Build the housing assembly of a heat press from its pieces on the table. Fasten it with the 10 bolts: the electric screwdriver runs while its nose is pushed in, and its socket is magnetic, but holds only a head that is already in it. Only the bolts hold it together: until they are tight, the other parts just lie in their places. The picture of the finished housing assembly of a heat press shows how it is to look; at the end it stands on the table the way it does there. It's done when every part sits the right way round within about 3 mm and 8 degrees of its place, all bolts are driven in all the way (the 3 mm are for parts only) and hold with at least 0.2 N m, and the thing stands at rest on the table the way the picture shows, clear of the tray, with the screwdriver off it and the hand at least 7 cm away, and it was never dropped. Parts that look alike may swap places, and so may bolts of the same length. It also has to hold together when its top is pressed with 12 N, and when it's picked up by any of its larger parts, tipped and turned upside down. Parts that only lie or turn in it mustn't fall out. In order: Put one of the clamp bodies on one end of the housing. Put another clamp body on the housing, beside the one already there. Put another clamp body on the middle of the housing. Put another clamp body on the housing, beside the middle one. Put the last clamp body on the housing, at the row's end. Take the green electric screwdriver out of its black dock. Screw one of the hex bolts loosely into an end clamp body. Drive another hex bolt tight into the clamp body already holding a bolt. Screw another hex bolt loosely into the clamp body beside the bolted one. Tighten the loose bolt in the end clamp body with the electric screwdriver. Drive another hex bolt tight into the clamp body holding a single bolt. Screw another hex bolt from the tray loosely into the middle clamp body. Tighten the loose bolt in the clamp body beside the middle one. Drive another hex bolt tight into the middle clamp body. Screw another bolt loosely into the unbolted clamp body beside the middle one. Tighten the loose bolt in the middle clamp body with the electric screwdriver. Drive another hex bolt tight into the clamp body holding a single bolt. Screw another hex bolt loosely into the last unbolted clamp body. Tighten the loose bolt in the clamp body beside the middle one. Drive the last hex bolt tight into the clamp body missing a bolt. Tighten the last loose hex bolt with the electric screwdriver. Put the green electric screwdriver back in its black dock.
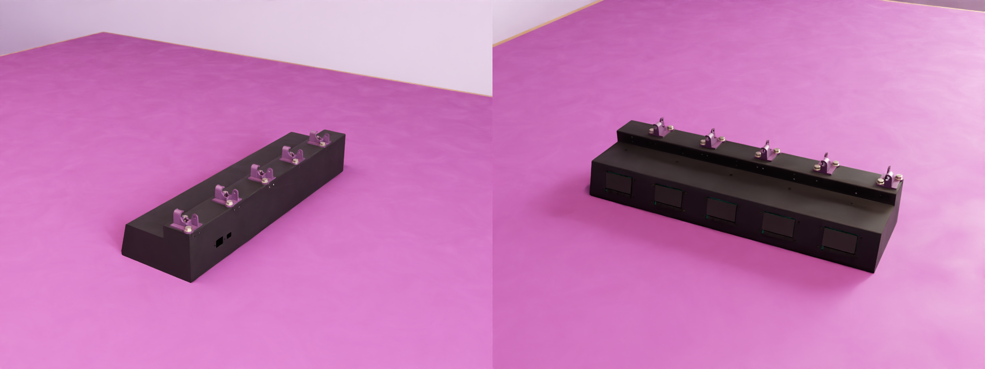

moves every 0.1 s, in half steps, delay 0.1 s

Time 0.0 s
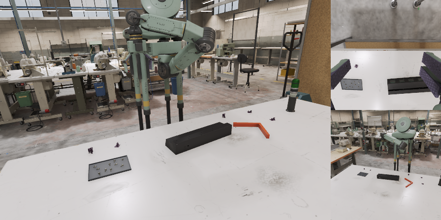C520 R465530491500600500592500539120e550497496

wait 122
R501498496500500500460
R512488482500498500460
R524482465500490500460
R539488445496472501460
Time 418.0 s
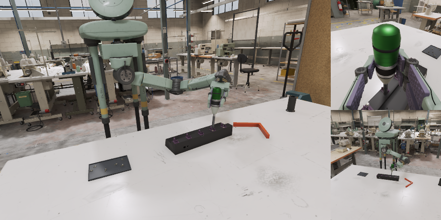C520 R551560437462525411407493537036e516569557

hold
hold
hold
hold
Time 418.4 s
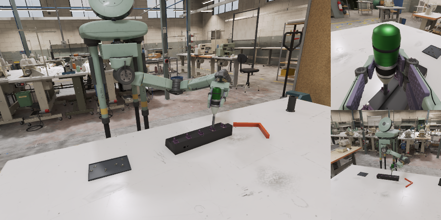C520 R551561437462526411407493537036e516569557

R502508500
hold
hold
hold
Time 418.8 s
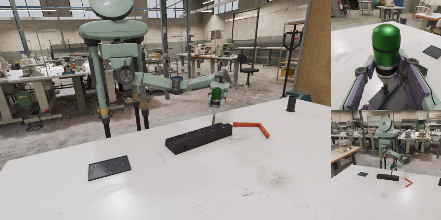C520 R551561437463525411407493537036e516569557

hold
hold
R500504500
R500500500
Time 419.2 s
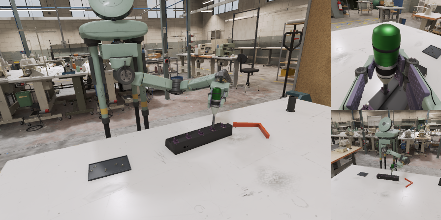C520 R551561437462525411407493537036e516569557

R502498500
hold
hold
R500500500
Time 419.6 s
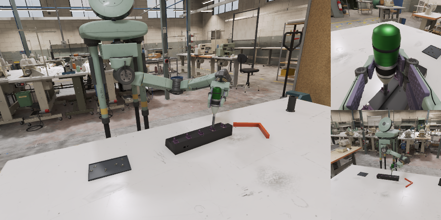C520 R551560437462526411407493537036e516568557

hold
hold
hold
hold
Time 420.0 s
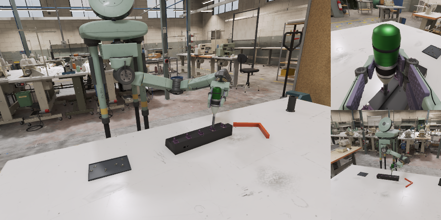C520 R551560437462526411407493537036e516568557

hold
hold
hold
hold
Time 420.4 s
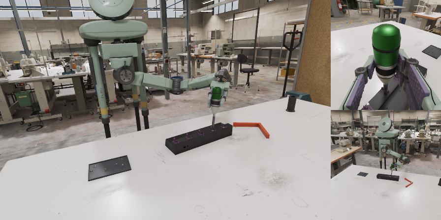C520 R551560437462526411407493537036e516568557

hold
hold
hold
hold
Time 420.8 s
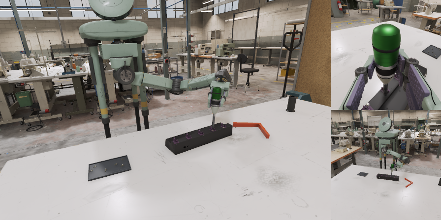C520 R551560437462526411407493537036e516568557

hold
hold
hold
hold
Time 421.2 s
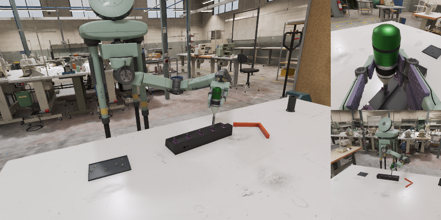C520 R551560437462526411407493537036e516568557

hold
hold
hold
hold
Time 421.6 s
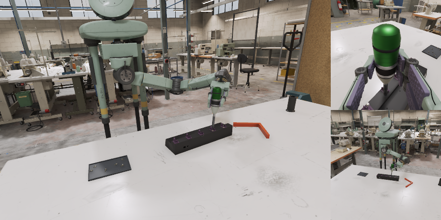C520 R551560437462526411407493537036e516568557

hold
hold
hold
hold
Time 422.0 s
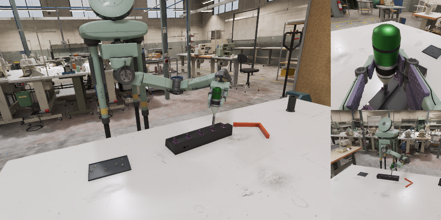C520 R551560437462526411407493537036e516568557

hold
hold
hold
hold
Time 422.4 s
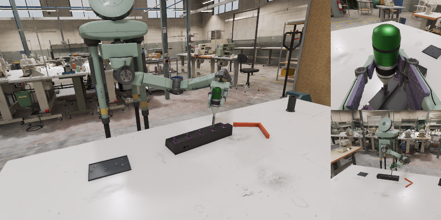C520 R551560437462526411407493537036e516568557

hold
hold
hold
hold
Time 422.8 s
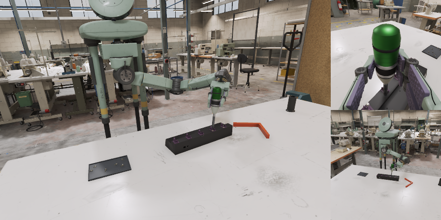C520 R551560437462526411407493537036e516568557

hold
hold
hold
hold
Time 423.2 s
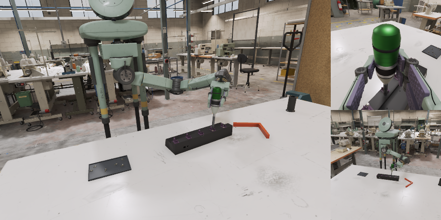C520 R551560437462526411407493537036e516568557

hold
hold
R500500500
R504500499501502504500
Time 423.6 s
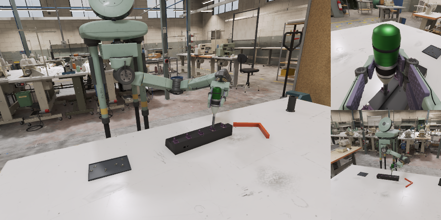C520 R551560437462526411407493537036e516568557

R518502500500502516500
R528504500499500526500
R530506498500498528500
R528506498501498526500
